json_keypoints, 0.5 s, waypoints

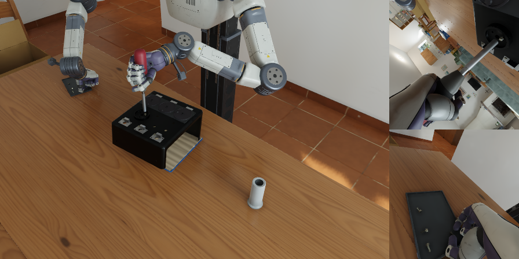R 498 -272 760, 6 -16 -99, -90 -44 1, 3, tips 18 34 107, 18 60 108, 6 44 74, -10 40 66, -21 39 60. L 587 225 1048, 87 50 -5, -48 85 20, 0, tips 36 -60 105, 19 -34 73, 5 -34 73, -9 -28 70, -21 -27 70. Base. Camera 1078 919 1611, -55 -50 -66, -67 74 0
{"right": {"points": [490.0, -252.4, 877.8, 508.1, -266.5, 759.4, 487.0, -276.7, 759.7], "thumb": [17.8, 33.6, 106.7], "index": [18.0, 60.2, 108.0], "middle": [6.4, 43.8, 74.0], "ring": [-9.8, 40.1, 66.1], "little": [-21.1, 38.8, 59.6]}, "left": {"points": [482.9, 165.2, 1053.9, 582.0, 233.5, 1050.0, 591.6, 216.4, 1046.0], "thumb": [35.9, -59.7, 104.8], "index": [19.5, -34.1, 73.0], "middle": [5.4, -34.4, 73.5], "ring": [-8.5, -28.2, 70.4], "little": [-20.7, -27.2, 69.6]}, "base": [0.0, 0.0, 0.000]}

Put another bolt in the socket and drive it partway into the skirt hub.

{"right": {"points": [488.6, -252.5, 875.1, 505.7, -266.9, 756.8, 487.7, -275.6, 756.9], "thumb": [17.8, 38.6, 106.7], "index": [19.5, 52.6, 108.4], "middle": [6.2, 43.9, 73.4], "ring": [-9.9, 40.1, 65.4], "little": [-21.4, 39.2, 59.0]}, "left": {"points": [482.9, 165.0, 1055.4, 581.9, 233.3, 1050.6, 591.5, 216.2, 1046.6], "thumb": [33.9, -70.6, 98.7], "index": [21.1, -44.1, 57.0], "middle": [6.2, -42.7, 50.6], "ring": [-9.9, -41.3, 47.5], "little": [-22.4, -40.2, 44.6]}, "base": [0.0, 0.2, 0.000]}
